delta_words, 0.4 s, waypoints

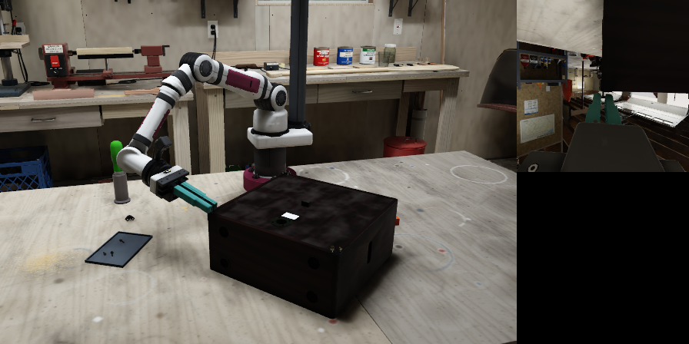R -105 399 892, 79 24 -57, 60 -6 80, 6. Camera 553, 0 34 94, 100 0 0

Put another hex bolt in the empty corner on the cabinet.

R right 1 down 5 away 1 tipaway 0 close 6
